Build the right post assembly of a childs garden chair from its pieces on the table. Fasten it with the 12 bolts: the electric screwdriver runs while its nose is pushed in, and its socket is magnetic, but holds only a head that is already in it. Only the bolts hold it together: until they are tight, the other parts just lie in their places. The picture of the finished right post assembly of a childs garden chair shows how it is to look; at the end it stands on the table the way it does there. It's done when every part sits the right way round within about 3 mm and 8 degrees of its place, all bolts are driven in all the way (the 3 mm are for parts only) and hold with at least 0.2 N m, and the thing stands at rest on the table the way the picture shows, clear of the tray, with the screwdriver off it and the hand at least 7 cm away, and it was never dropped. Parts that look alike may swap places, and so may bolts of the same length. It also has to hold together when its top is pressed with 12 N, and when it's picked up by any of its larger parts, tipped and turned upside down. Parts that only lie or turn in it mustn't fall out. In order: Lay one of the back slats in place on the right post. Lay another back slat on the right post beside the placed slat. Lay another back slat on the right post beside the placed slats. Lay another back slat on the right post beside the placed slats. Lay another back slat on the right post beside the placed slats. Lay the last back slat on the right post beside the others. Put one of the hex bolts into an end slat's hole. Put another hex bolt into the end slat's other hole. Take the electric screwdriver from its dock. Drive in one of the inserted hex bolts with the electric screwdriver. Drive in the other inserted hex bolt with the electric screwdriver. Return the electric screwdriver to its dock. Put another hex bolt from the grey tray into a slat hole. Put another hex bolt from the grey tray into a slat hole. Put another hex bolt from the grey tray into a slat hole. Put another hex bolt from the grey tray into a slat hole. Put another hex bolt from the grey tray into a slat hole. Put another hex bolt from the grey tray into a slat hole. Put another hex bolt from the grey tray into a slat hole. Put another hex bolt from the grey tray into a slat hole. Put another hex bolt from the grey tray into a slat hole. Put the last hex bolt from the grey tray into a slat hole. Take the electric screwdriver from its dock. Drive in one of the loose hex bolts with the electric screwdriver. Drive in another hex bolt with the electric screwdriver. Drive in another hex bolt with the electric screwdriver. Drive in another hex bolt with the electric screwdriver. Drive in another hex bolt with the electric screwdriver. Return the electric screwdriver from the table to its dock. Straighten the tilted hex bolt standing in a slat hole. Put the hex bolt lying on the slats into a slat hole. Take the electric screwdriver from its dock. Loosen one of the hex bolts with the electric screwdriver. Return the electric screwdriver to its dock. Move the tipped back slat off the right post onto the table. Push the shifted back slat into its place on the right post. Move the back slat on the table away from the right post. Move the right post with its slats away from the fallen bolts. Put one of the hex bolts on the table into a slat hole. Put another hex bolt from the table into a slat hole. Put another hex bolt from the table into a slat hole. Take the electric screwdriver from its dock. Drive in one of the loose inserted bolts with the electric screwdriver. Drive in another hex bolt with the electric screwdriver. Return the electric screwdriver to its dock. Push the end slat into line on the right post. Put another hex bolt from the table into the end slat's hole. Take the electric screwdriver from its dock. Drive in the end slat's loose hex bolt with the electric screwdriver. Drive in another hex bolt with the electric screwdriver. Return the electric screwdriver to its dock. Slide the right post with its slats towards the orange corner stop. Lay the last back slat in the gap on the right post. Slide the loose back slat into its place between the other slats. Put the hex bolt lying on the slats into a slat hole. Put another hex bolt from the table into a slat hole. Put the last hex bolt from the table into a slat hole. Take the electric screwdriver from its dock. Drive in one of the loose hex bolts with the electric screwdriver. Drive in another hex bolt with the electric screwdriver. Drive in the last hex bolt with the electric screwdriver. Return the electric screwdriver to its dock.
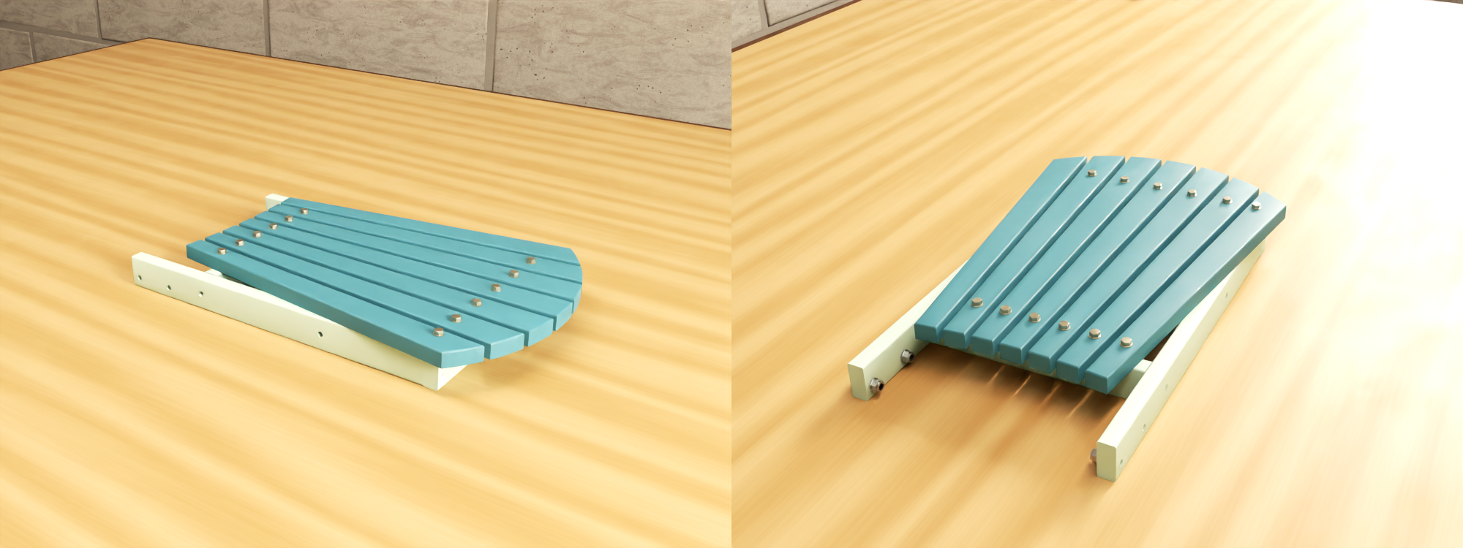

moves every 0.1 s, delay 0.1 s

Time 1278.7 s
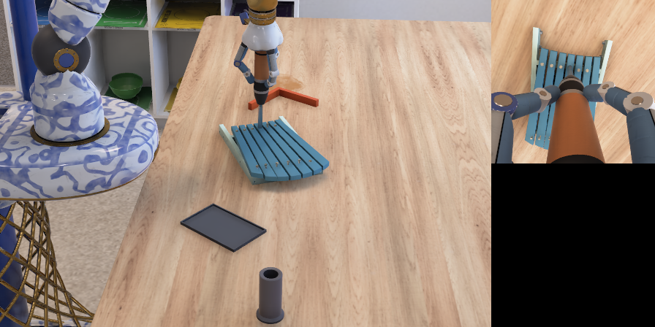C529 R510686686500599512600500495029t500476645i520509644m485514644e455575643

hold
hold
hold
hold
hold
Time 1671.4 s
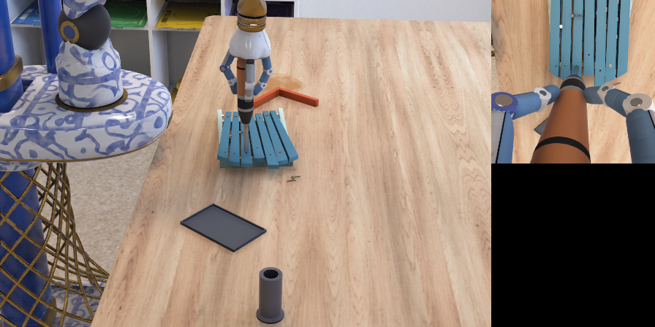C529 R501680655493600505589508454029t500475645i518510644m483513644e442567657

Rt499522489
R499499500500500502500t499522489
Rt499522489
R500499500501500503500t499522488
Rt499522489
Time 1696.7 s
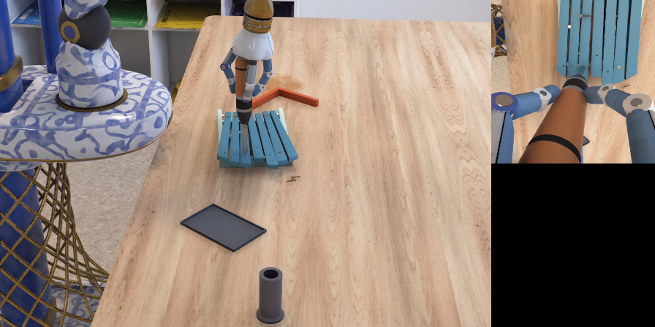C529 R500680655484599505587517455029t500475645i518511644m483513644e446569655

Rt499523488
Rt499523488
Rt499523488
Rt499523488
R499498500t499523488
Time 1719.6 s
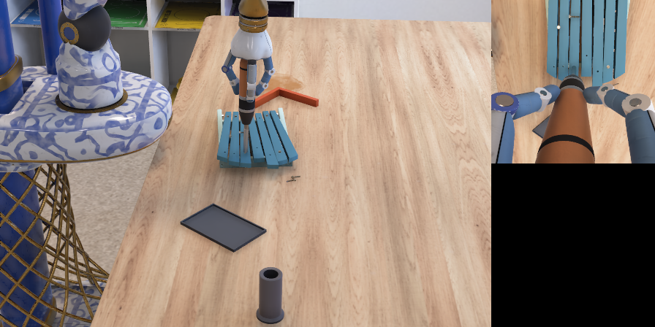C529 R502681656494600505589508455029t500475646i518511644m482513645e442568656

R500503500t499518492
R500504500t499518492
Rt499518492
Rt499518492
R500502500t499518492
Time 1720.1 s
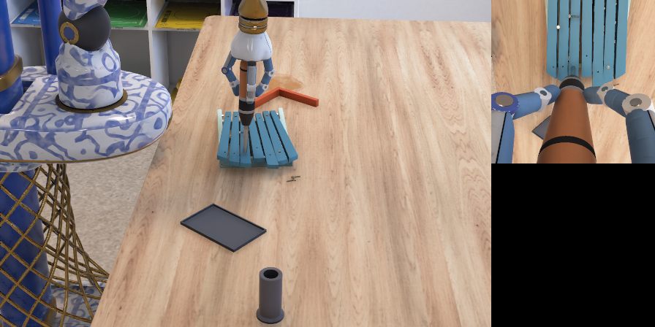C529 R502681656494600505589508455029t500475645i518510644m482513644e442568656

R500503500t499518492
Rt499518493i478488485
R500503500t499518492
R500503500t499518492
Rt499518492
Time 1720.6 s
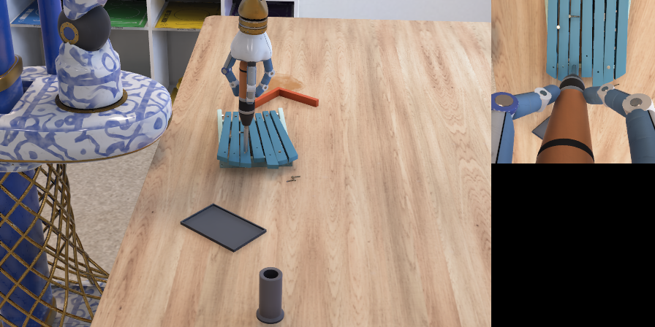C529 R502682656494600505589508455029t500475645i518510644m482513644e443568656

R500503500t499518492
Rt499518493
Rt499518493
Rt499518492
Rt499518493
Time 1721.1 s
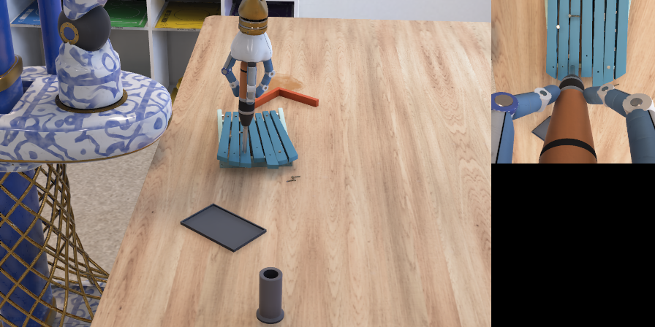C529 R502682656494600505589508455029t500475645i518510644m482513644e443568656

Rt499518492e503500506
Rt499518492
Rt499518492
Rt499518492
Rt499518493
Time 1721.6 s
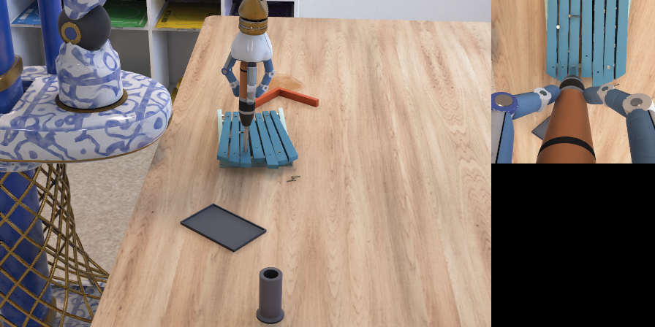C529 R502682656494600505589508455029t500475645i518510644m483513644e443568658

Rt499518493
Rt499518493i478489486
Rt499518493
Rt499519492
Rt499519492m523484485
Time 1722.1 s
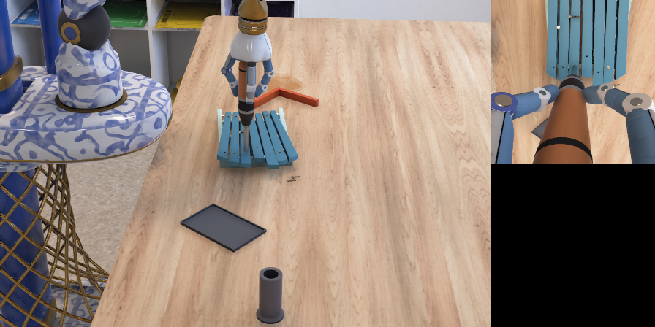C529 R502682656494600505589508455029t500475646i518510643m483513644e443568658

Rt499519492
Rt499519492
Rt499519492m522484485
Rt499519492
Rt499519492i478491486
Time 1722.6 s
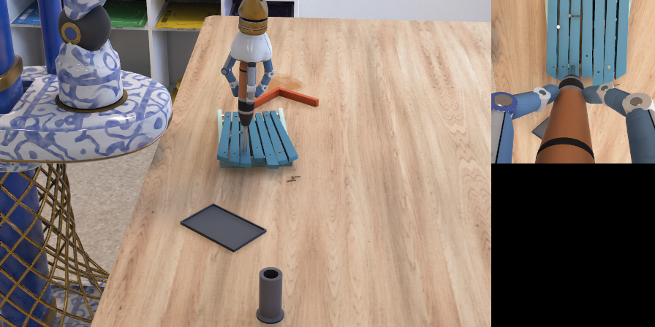C529 R502682656494600505589508455028t500475646i518509643m483512644e443568658

Rt499519492
Rt499519492m521484486
Rt499520491i478492487m522484485
Rt499520492m522485486
Rt499520491m521485487
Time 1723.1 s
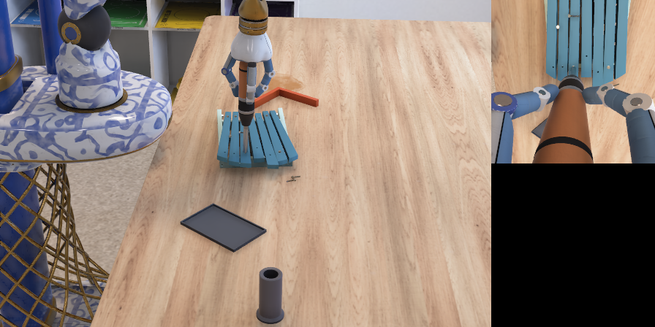C529 R502682656493600505589508455028t500474646i517509643m483512644e443568658

Rt499520492m522485486
Rt499521491m522484485
Rt500521490i492494497m512485491
R499502501t500511496m511490494
Rt500510496i493498499m510491494
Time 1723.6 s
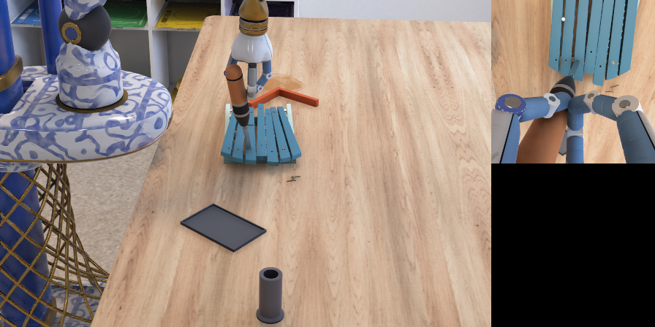C529 R502683656494600505589508455000t500489641i504500636m495506639e443568658

R499500499t500509496i492498498m510491494
R500500499t500491504i514510510m487504507
Rt500491504
hold
hold
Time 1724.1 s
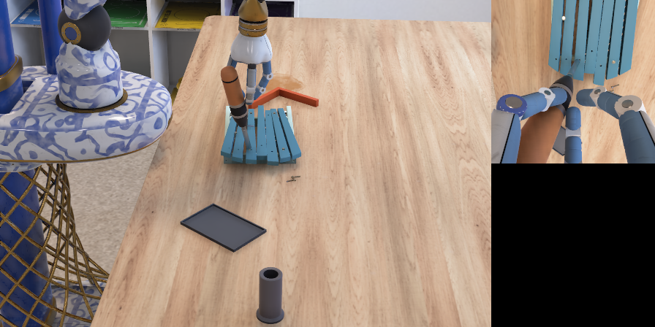C529 R502683656494600505589508455021t500481646i516509646m484509646e443568658

hold
hold
hold
hold
hold
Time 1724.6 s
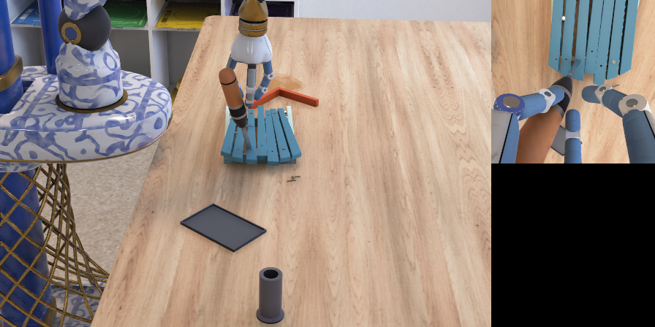C529 R502683656494600505589508455024t500480647i518510646m482510647e443568658

hold
hold
hold
hold
hold
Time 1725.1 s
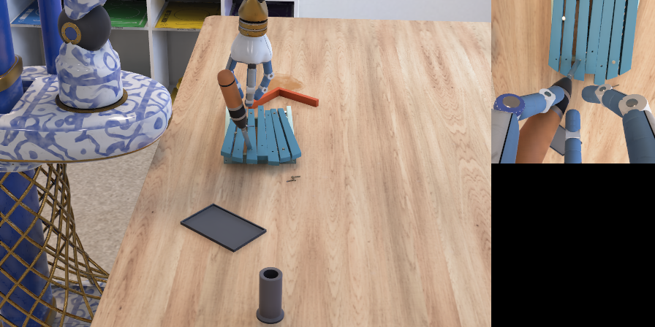C529 R502683656494600505589508455024t500480647i518510646m482510647e443568658

hold
hold
hold
hold
hold
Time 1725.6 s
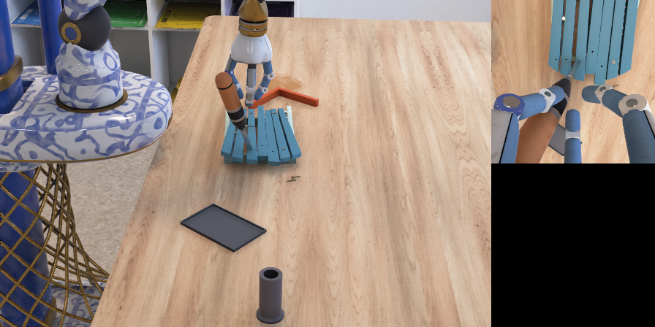C529 R502683656494600505589508455024t500480647i518510646m482510647e443568658

hold
hold
hold
hold
hold
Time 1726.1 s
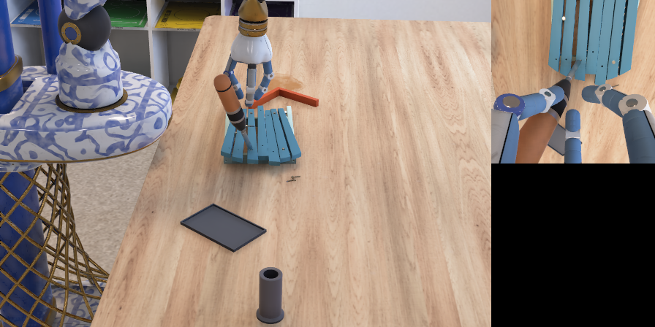C529 R502683656494600505589508455024t500480647i518510646m482510647e443568658

hold
hold
hold
hold
hold
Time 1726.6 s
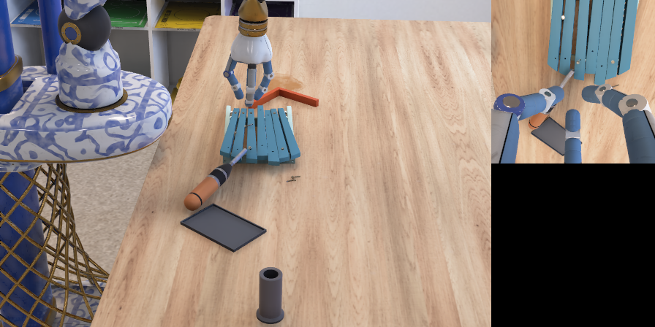C529 R502683656494600505589508455024t500480647i518510646m482510647e443568658

hold
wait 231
B498497500
B500500500
hold
hold
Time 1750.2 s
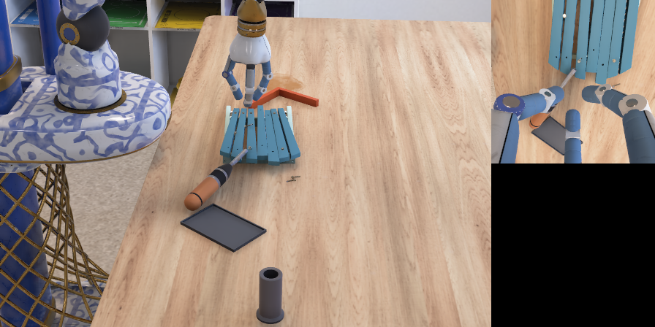C529 R502683656494600505589508455024t500480647i518510646m482510647e443568658

hold
hold
hold
hold
hold
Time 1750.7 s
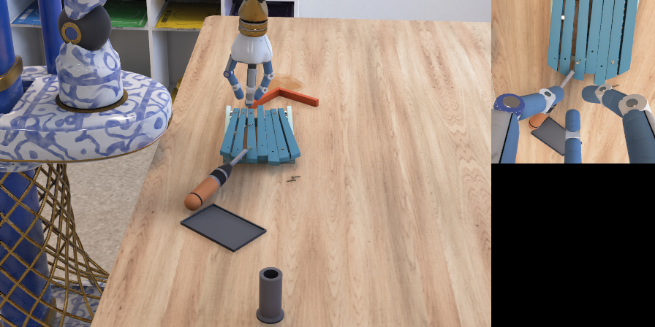C529 R502683656494600505589508455024t500480647i518510646m482510647e443568658

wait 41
Rt500497500i502502500m498502500
Rt500492500i507504500m493505500
Rt500487500i512507500m488507500
Rt500484500i515508500m485508500
Rt500483500i516509500m484509500
